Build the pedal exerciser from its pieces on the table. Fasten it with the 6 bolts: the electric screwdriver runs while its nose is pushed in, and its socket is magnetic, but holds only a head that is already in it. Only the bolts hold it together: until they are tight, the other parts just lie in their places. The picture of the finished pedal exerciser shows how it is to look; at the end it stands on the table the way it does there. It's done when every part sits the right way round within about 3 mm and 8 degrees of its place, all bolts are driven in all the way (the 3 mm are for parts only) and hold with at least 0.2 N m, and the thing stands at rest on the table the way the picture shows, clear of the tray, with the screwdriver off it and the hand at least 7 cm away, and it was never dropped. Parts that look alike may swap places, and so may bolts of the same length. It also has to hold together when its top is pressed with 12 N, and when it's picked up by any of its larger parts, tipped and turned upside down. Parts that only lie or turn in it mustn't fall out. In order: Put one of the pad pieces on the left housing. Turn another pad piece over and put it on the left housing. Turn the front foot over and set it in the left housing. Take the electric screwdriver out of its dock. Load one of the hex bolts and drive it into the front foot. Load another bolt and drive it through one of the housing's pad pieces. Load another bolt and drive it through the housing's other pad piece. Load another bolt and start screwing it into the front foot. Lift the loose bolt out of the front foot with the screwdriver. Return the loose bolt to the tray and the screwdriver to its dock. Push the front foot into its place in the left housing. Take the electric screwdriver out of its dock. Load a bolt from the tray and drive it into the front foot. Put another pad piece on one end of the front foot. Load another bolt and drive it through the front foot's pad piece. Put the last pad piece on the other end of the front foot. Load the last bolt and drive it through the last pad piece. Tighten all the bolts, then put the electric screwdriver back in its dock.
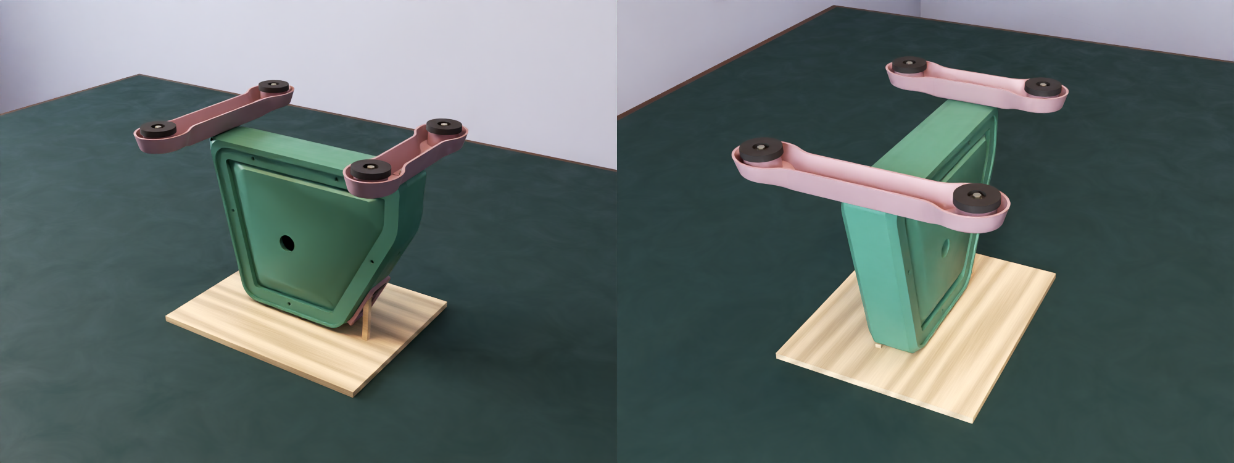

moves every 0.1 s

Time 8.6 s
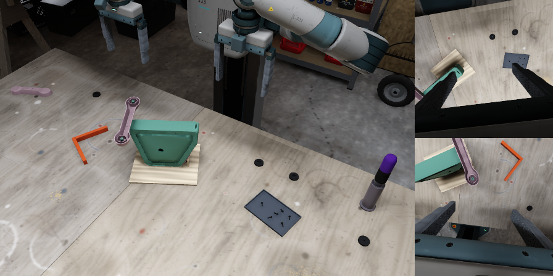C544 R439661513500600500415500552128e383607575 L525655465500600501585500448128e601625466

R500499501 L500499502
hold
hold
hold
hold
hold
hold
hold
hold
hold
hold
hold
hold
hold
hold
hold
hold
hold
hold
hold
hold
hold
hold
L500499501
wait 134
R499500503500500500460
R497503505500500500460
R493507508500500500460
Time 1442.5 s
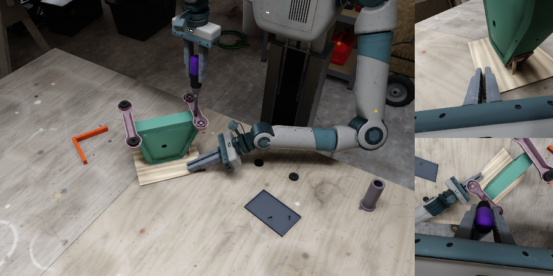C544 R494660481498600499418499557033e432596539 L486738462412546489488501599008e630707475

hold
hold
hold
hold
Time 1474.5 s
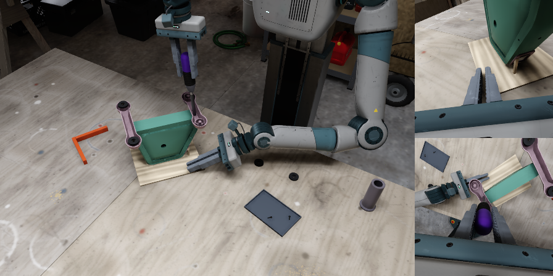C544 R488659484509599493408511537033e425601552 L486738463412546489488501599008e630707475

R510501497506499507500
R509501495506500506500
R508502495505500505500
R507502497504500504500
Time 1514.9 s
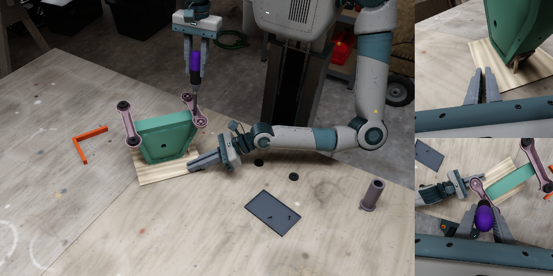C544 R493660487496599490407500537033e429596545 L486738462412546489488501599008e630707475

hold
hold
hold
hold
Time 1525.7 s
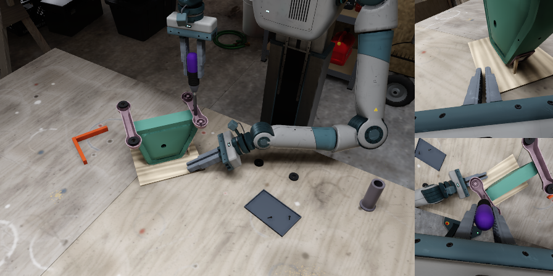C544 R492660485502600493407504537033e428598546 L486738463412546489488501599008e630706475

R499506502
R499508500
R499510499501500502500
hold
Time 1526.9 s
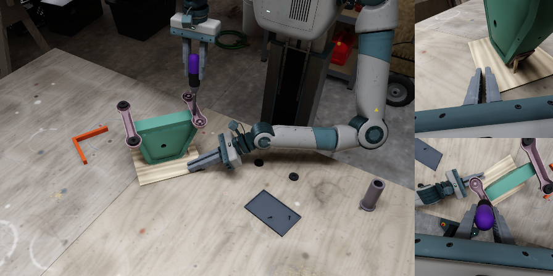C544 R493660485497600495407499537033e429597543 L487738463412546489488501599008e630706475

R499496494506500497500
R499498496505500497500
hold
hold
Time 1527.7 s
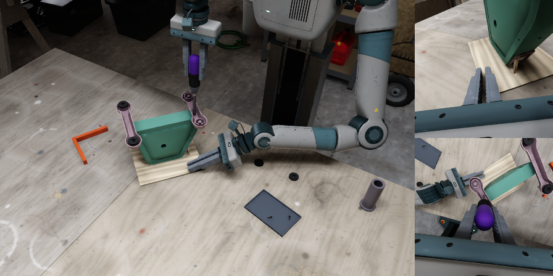C544 R493660483497600499407497537033e431596540 L486738463412546489488501599008e630706475

hold
hold
hold
hold
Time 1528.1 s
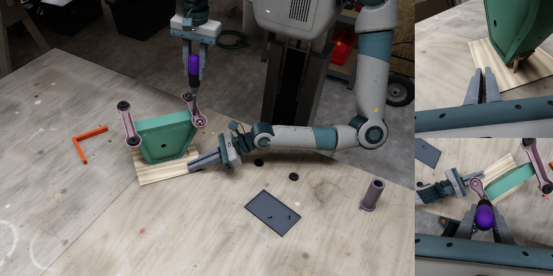C544 R493660483497600499407497537033e431596540 L486738463412546489488501599008e630706475

hold
hold
hold
hold
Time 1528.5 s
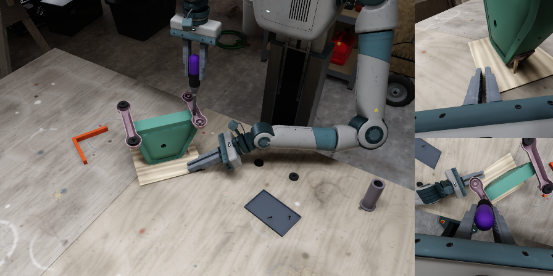C544 R493660483497600499407497537033e431596540 L486738463412546489488501599008e630706475

hold
hold
hold
hold
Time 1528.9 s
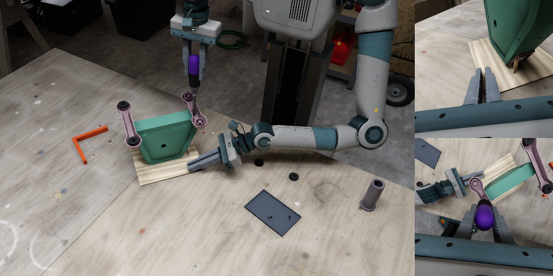C544 R493660483497600499407497537033e431596540 L486738463412546489488501599008e630706475

hold
hold
hold
hold
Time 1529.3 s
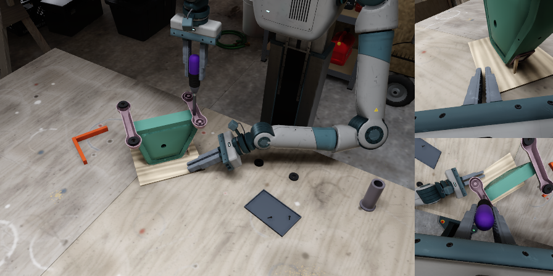C544 R493660483497600499407497537033e431596540 L486738463412546489488501599008e630706475

hold
hold
hold
hold
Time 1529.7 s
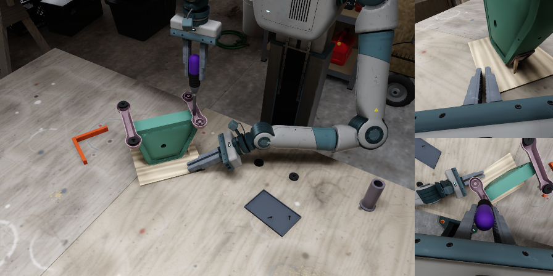C544 R493660483497600499407497537033e431596540 L486738463412546489488501599008e630706475

hold
hold
hold
R499500499503501498500
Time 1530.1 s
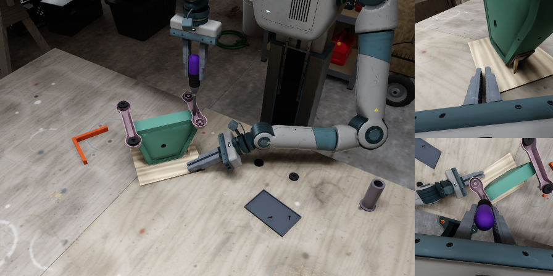C544 R493660483497600499407497537033e431596540 L486738463412546489488501599008e630706475

R499500497506501499500
R500500495508501500500
R501501494
R500502495506500499500
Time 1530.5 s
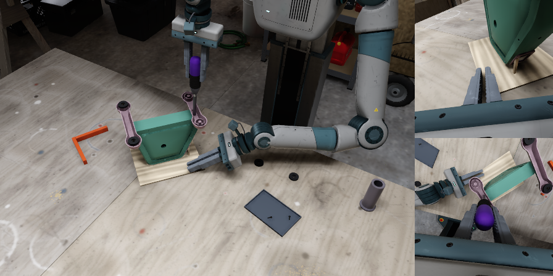C544 R493660482495600503407495537033e433596537 L486738463412546489488501599008e630706475

R500505497
R498507498
R498510499e500504500
R498509500
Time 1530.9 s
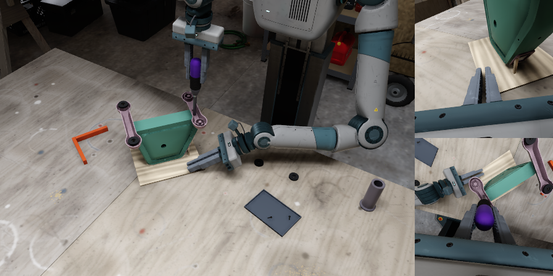C544 R494661481495600505407493536033e434596535 L486738463412546489488501599008e630706475

R498508500
hold
hold
hold
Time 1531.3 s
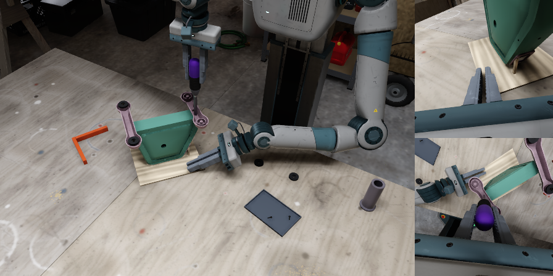C544 R493661482499600505407497536033e434597536 L486738463412546489488501599008e630707475

hold
R499505500500501502500
R498501501499501502500
R497498503497501501500
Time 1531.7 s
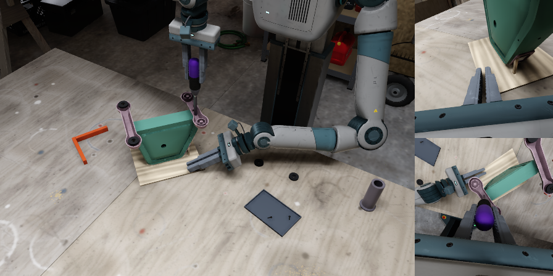C544 R493661482499600505407497537033e433597537 L486738463412546489488501599008e630707475

R496496504496500500500
R497496505495500500500
hold
hold
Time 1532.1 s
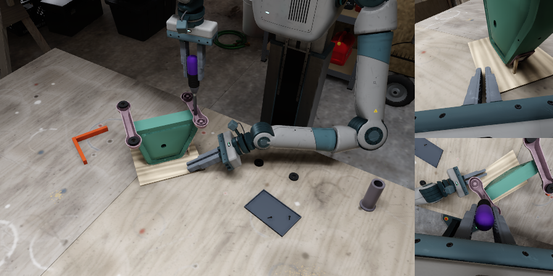C544 R492660483501600501407501537033e431597541 L486738463412546489488501599008e630707475

hold
hold
hold
hold
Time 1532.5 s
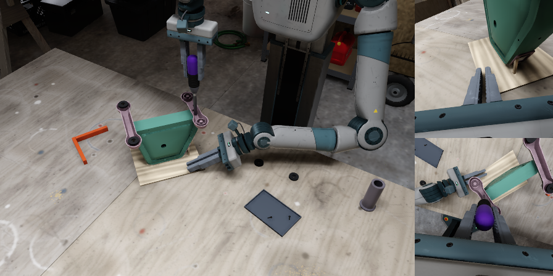C544 R492660483501600501407501537033e431597542 L486738463412546489488501599008e630707475

hold
hold
hold
hold
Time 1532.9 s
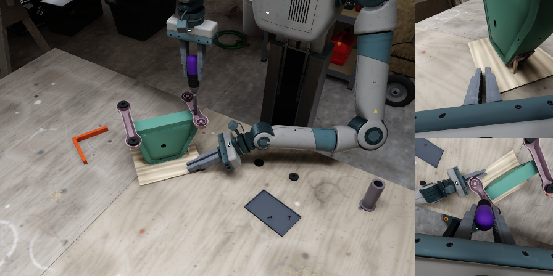C544 R492660483501600501407501537033e431597542 L486738463412546489488501599008e630707475

hold
hold
hold
hold
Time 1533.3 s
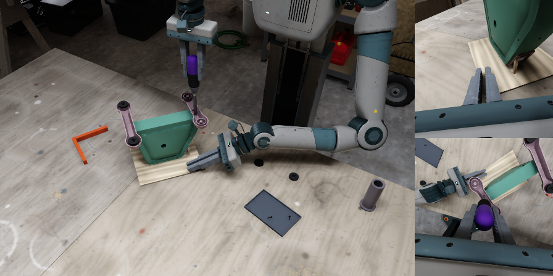C544 R492660483501600501407501537033e431597542 L486738463412546489488501599008e630707475

hold
hold
hold
hold
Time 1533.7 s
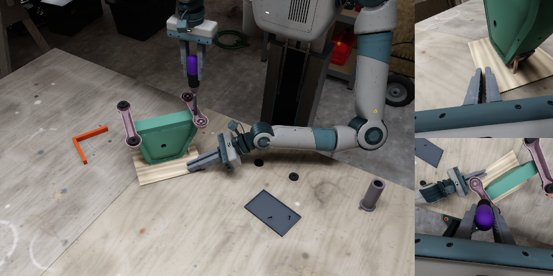C544 R492660483501600501407501537033e431597542 L486738463412546489488501599008e630707475

hold
hold
hold
hold
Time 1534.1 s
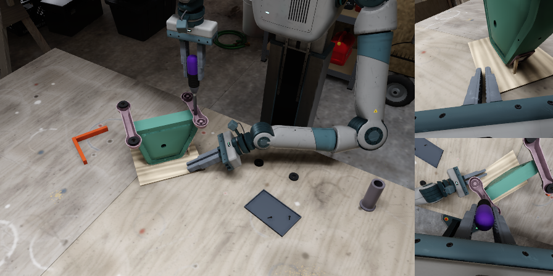C544 R492660483501600501407501537033e431597542 L486738463412546489488501599008e630707475

hold
hold
hold
hold
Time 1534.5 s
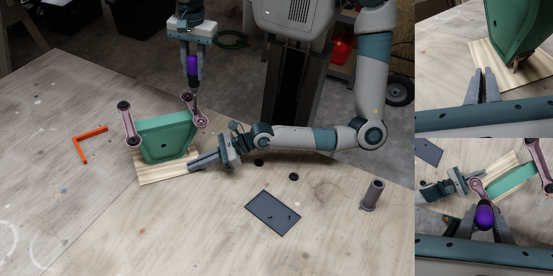C544 R492660483501600501407501537033e431597542 L486738463412546489488501599008e630707475

hold
hold
hold
hold
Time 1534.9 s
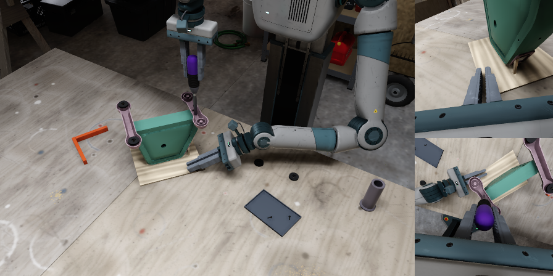C544 R492660483501600501407501537033e431597542 L486738463412546489488501599008e630707475

hold
R498499500499500499500
R496499500499500495500
R493499500
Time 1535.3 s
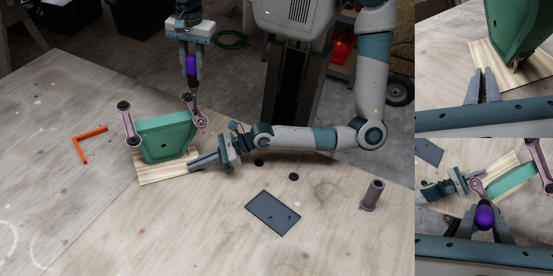C544 R492660483503600501407502537033e430598543 L486738463412546489488501599008e630707475

R492500500499500496500
R494503500
R496506499
R497508499
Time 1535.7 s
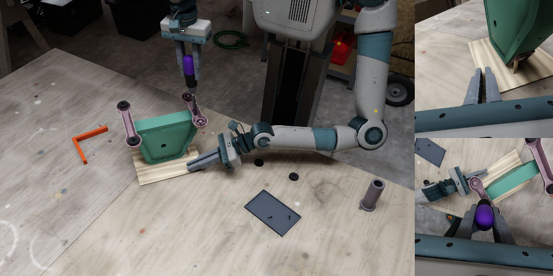C544 R490660484507600500407506537033e428599545 L486738463412546489488501599008e630707475

R498510499
R498509499
hold
hold
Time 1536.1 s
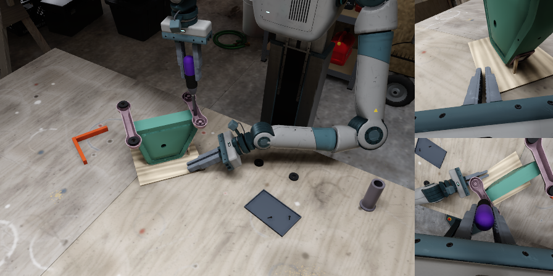C544 R490661484506600497407507536032e428600546 L486738463412546489488501599008e630707475

hold
hold
R498506498
R500503499503500502500
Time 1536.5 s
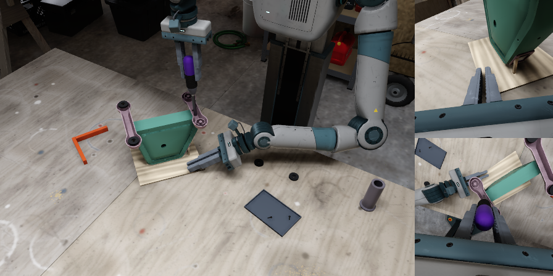C544 R490661484507600498407507537033e428600546 L486738463412546489488501599008e630707475

R502498499503500504500
R504496500503500506500
R505496500503500507500
R504498500
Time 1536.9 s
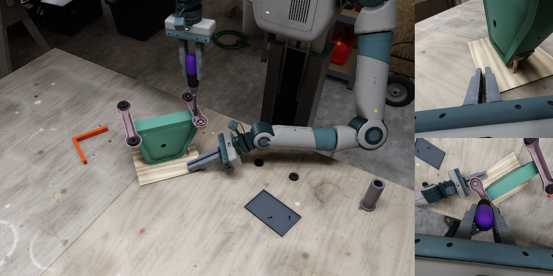C544 R492660484502600497407503537033e429598544 L486738463412546489488501599008e630707475

R502499501
hold
hold
hold
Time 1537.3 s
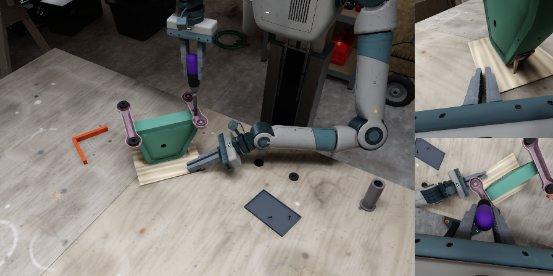C544 R492660484502600497407503537033e429598543 L486738463412546489488500599008e630707475

hold
hold
hold
hold
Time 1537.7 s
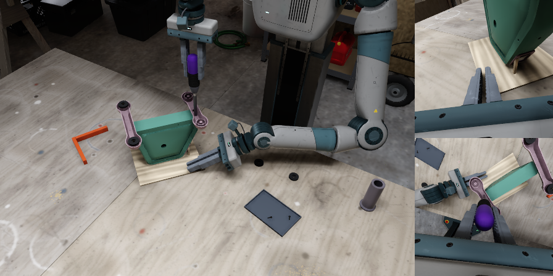C544 R492660484501600497407503537033e429598543 L486738463412546489488500599008e630707475

hold
hold
hold
hold
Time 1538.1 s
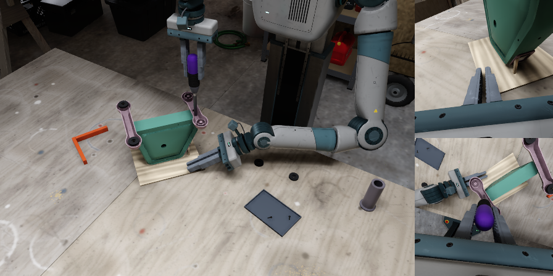C544 R492660484501600497407503537033e429598543 L486738463412546489488500599008e630707475

hold
hold
hold
hold
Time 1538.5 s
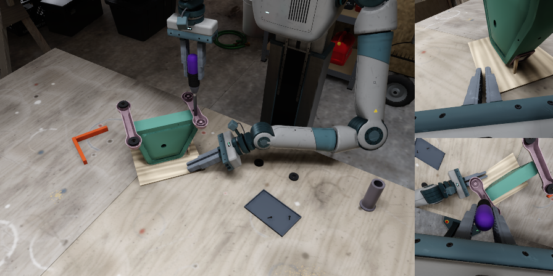C544 R492660484501600497407503537033e429598543 L486738463412546489488500599008e630707475

hold
hold
hold
hold
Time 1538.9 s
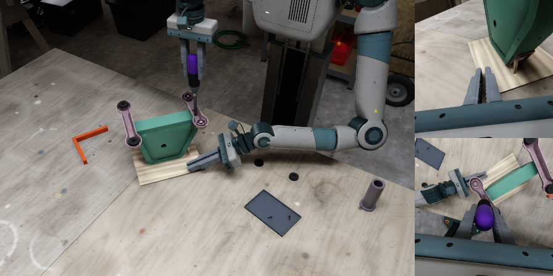C544 R492660484501600497407503537033e429598543 L486738463412546489488501599008e630707475

hold
hold
hold
hold
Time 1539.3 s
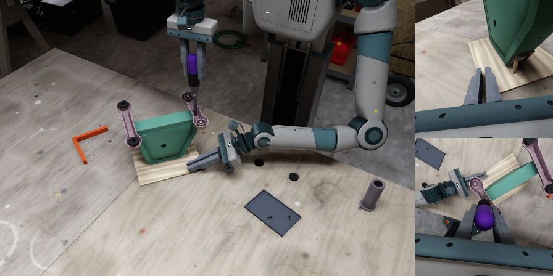C544 R492660484501600497407503537033e429598543 L486738463412546489488500599008e630707475

hold
hold
hold
hold
